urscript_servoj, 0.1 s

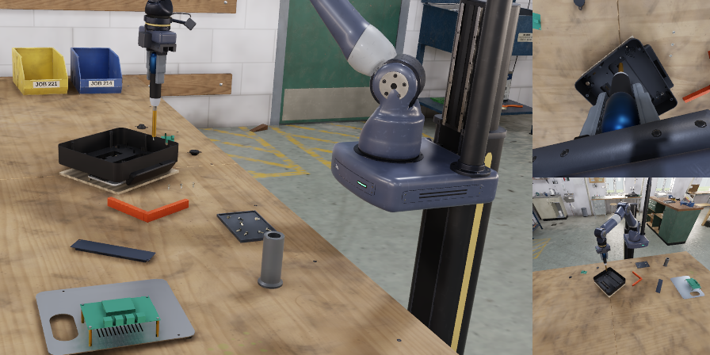R joints 42 54 45 1 80 -56, 517 -401 248, 2 0 -100, -25 97 0, 34. Torso joints 528. Base. Camera 1024 1420 664, -39 -86 -33, -92 39 8
servoj([0.7255, 0.9490, 0.7936, 0.0136, 1.3882, -0.9809])
rq_move(176)
set_torso([0.528])
set_base([0.000, 0.000, 0.0000])

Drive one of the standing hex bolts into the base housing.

servoj([0.7261, 0.9703, 0.8241, 0.0144, 1.3366, -0.9824])
rq_move(255)
